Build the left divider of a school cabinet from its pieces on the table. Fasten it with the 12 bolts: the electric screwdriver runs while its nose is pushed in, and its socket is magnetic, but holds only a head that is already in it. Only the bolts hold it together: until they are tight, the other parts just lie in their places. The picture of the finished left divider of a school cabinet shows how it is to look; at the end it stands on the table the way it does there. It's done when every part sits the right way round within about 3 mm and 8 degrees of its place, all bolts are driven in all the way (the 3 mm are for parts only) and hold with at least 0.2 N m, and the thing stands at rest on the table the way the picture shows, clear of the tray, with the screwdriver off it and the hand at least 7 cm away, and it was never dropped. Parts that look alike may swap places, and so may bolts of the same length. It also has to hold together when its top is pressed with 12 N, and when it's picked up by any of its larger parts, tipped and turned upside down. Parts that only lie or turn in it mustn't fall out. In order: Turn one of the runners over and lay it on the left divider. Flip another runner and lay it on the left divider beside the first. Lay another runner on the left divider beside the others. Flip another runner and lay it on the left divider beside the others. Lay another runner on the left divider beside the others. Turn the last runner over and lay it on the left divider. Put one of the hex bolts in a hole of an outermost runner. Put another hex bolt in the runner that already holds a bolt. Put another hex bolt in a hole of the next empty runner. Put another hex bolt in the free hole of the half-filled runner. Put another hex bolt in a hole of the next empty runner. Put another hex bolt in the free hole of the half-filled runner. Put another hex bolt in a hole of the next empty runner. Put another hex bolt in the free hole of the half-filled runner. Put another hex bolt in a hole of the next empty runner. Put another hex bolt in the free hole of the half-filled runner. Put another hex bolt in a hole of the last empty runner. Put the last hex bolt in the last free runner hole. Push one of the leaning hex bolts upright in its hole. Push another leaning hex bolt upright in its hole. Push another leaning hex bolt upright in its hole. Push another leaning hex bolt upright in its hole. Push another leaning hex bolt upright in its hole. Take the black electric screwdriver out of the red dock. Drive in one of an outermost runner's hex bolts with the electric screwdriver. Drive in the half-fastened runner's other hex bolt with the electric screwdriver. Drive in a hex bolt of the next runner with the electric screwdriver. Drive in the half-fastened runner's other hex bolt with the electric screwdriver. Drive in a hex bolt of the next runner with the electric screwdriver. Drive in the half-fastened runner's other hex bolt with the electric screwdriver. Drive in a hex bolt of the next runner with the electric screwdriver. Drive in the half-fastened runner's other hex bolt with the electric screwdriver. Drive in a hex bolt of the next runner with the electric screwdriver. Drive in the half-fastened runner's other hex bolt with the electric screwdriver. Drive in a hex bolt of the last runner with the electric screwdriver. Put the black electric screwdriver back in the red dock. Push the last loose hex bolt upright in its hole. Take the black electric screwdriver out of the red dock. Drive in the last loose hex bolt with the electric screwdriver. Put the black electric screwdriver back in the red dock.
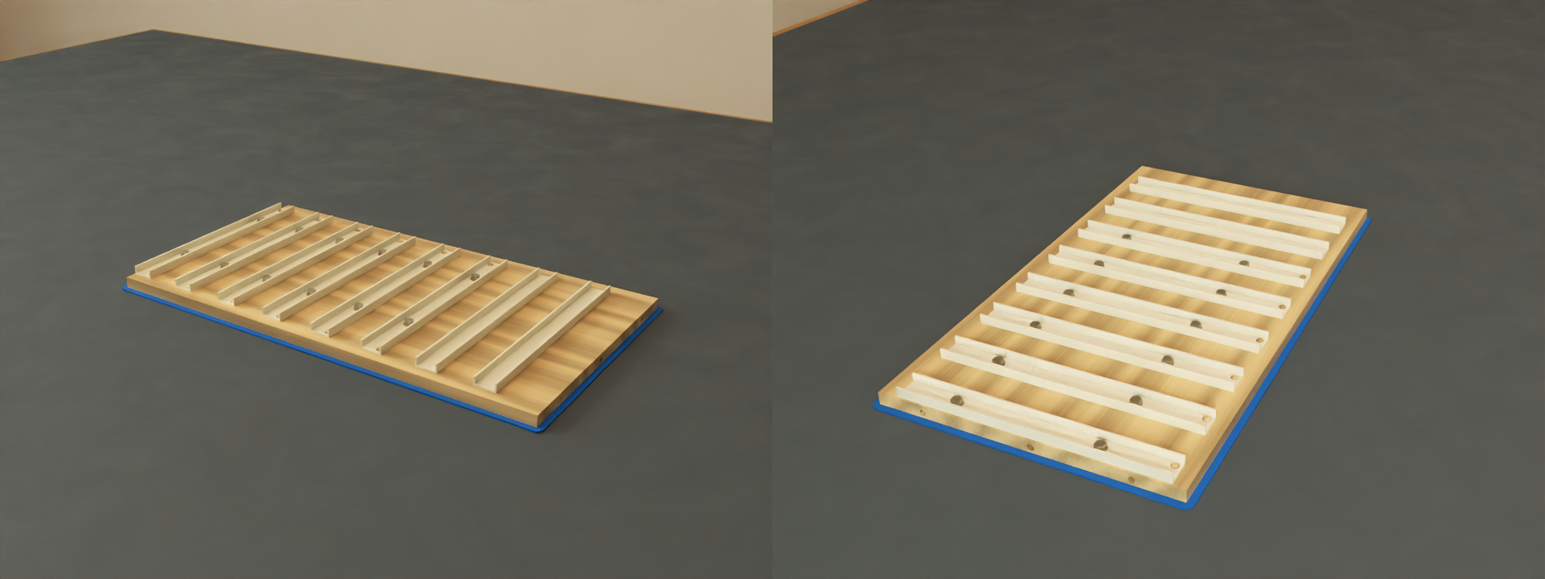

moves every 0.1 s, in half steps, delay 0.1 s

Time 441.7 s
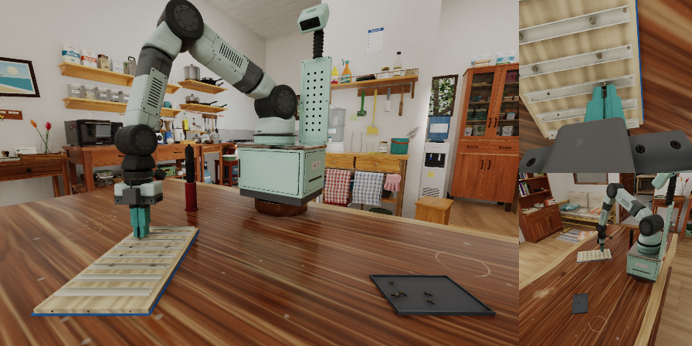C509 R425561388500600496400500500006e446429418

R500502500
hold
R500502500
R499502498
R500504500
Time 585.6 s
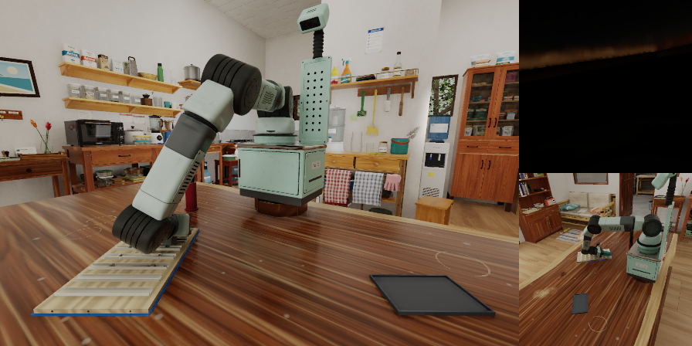C509 R446560406500533594400500500007e484474376

hold
R500500500
hold
hold
hold
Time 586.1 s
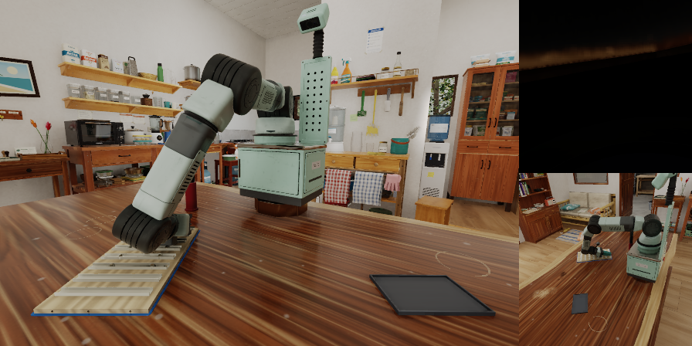C509 R446560406500533594400500500007e484473376

hold
hold
hold
hold
hold
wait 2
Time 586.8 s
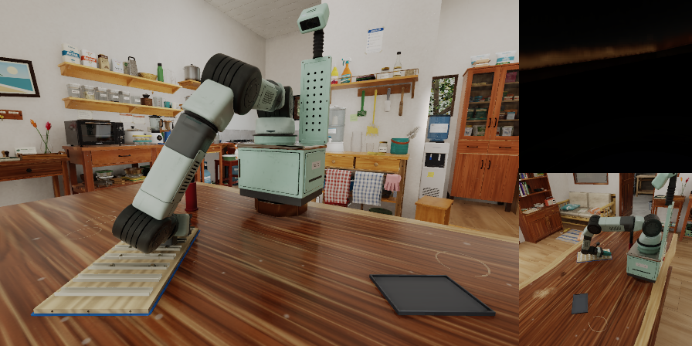C509 R446560406500533594400500500007e484473376

hold
hold
hold
hold
hold
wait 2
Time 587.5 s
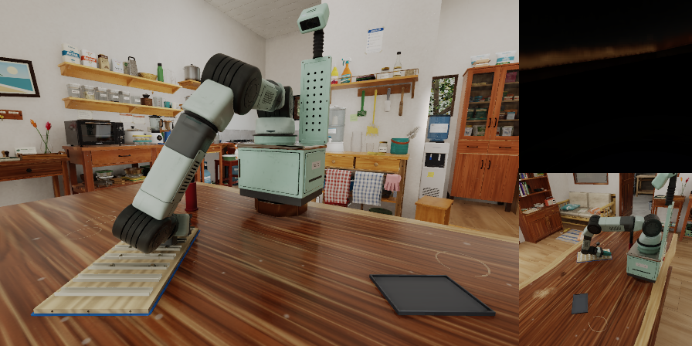C509 R446560406500533594400500500007e484473376

hold
hold
hold
hold
hold
hold
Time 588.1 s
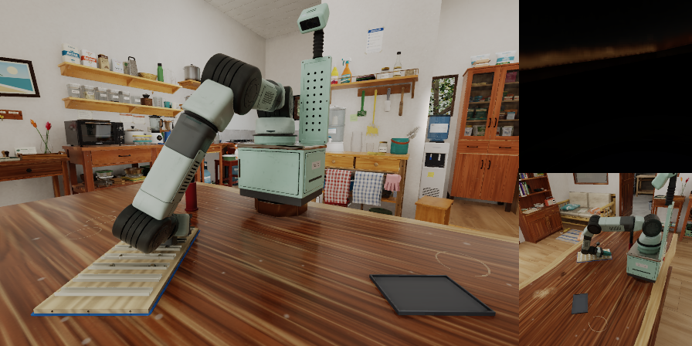C509 R446560406500533594400500500007e484473376

hold
hold
hold
hold
hold
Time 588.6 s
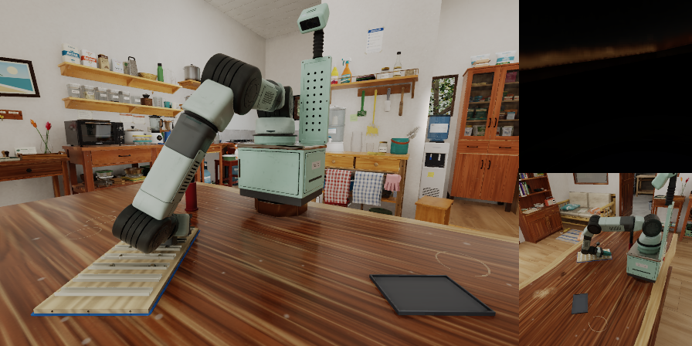C509 R446560406500533594400500500007e484473376

hold
hold
hold
hold
hold
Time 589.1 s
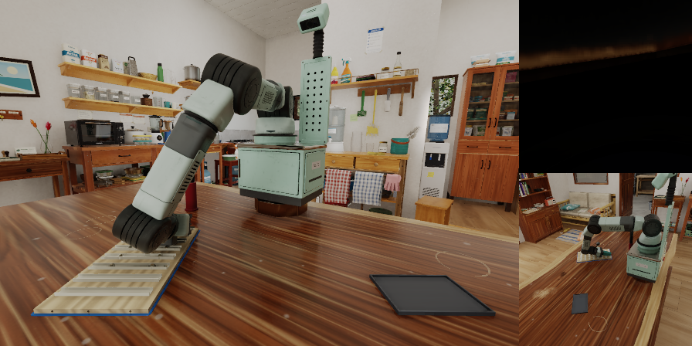C509 R446560406500533594400500500007e484473376

hold
hold
hold
hold
hold
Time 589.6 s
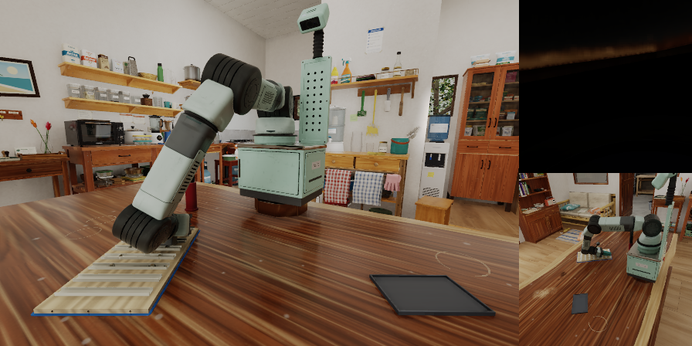C509 R446560406500533594400500500007e484473376

hold
hold
hold
hold
hold
hold
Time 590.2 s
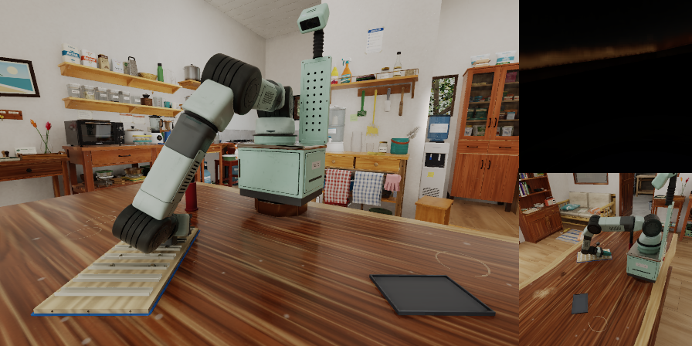C509 R446560406500533594400500500007e484473376

hold
hold
R500500500500500500522
hold
hold
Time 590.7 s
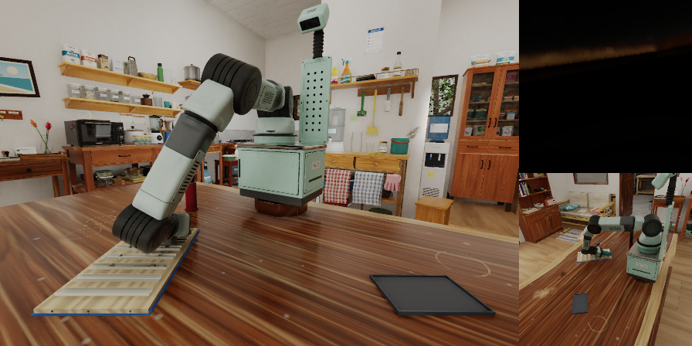C509 R446560406500533594400500500016e484473376

hold
hold
R500494500
R500488500498502501500
R496480498494506501500
R492472495487514501532
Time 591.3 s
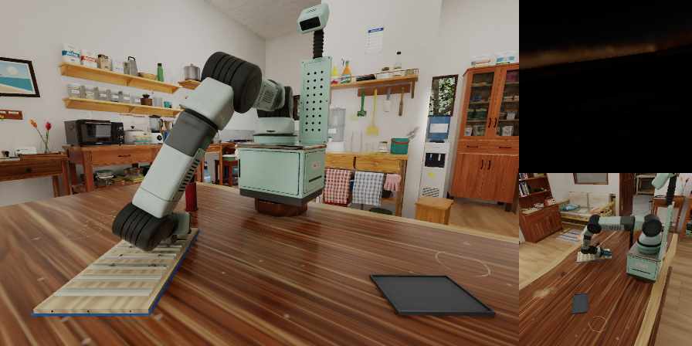C509 R446559406500534594400500500029e484472376

R487468494478522502500
R483470491469528502500
R478472487464532506500
R477476486463534508500e461430533
R475478485462536511500
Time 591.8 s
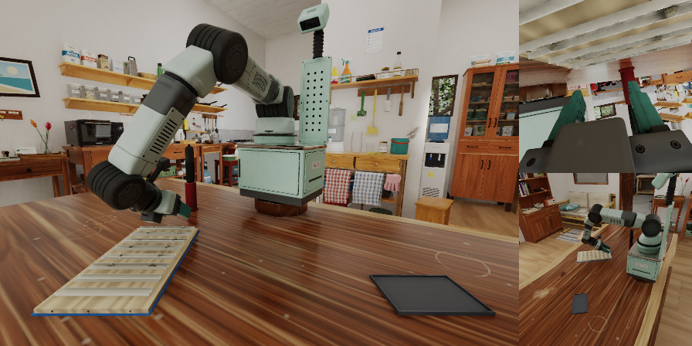C509 R442551404518554582402500521061e475455381

R471478487463536515500
R471480487465536516500
R470478485466536518500
R469478484466536521500
R469478484468536524500
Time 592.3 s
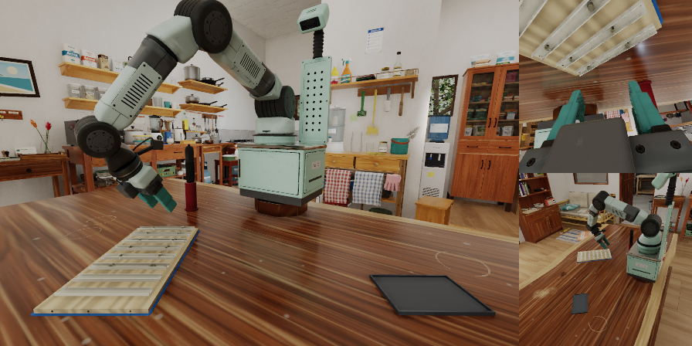C509 R434545399531583547417500555061e466434394

R469478484471536525500
R467478485472536526500
R465478484474536530500
R465480484476534531500
R468484486480532528500
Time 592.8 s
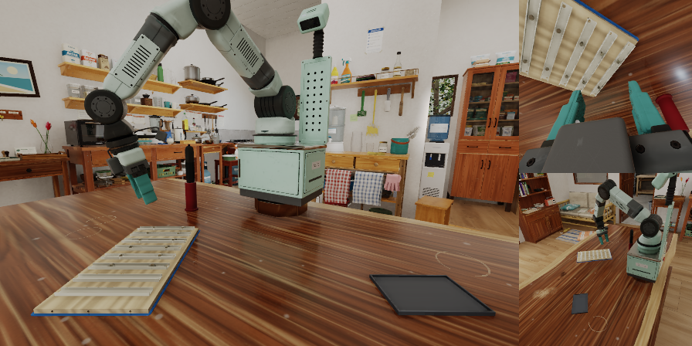C509 R425539395518598513440500580061e466419404

R473486490483528526500
R480490493489520521500
R486494497494512513500
R492496498497506507500
R497498499
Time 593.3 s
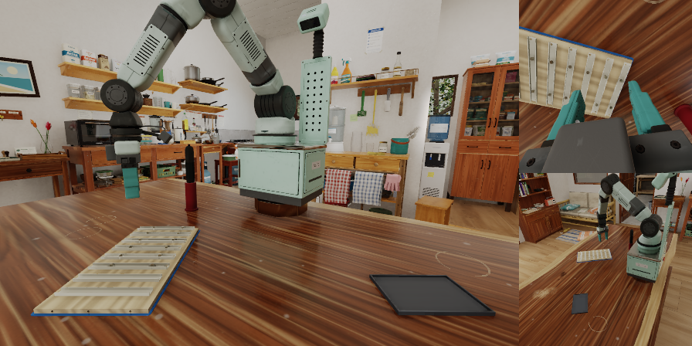C509 R419536393500600500457500590061e468414407

hold
hold
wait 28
R500502500
R503508501500506500500
R505518501500514500500
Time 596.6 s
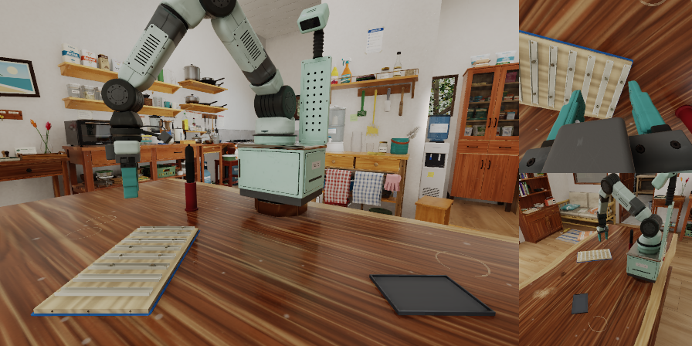C509 R419537393500600500459500591061e468415406

R510530501500524500500
R513542502500534500460
R514556501500544500460e494536471
R514562501500548500460
R516562504500546500468
